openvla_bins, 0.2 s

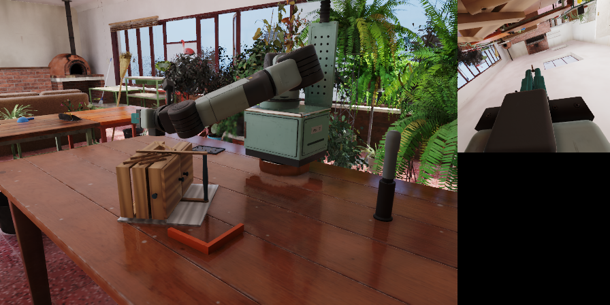R -263 -99 938, -72 -8 68, -69 8 -72, 6. Camera 1165, -1 -96 -27

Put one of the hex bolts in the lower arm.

138 137 94 145 121 131 1
